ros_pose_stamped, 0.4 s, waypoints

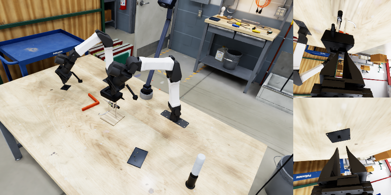R 362 -501 51, 27 -48 -83, 88 47 1, 23. L 359 24 220, 6 -66 -75, 99 10 -1, 17. Camera 1019 725 921, -65 -46 -60, -63 77 9
right_pose: {position: {x: 0.3617, y: -0.5014, z: 0.0510}, orientation: {x: 0.492, y: 0.821, z: -0.144, w: 0.252}}
right_gripper: {position: 0.0233}
left_pose: {position: {x: 0.3591, y: 0.0239, z: 0.2200}, orientation: {x: 0.625, y: 0.695, z: -0.241, w: 0.263}}
left_gripper: {position: 0.0170}

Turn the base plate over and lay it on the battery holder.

right_pose: {position: {x: 0.3618, y: -0.5014, z: 0.0511}, orientation: {x: 0.493, y: 0.820, z: -0.144, w: 0.252}}
left_pose: {position: {x: 0.3586, y: 0.0249, z: 0.2182}, orientation: {x: 0.625, y: 0.695, z: -0.241, w: 0.263}}
left_gripper: {position: 0.0075}
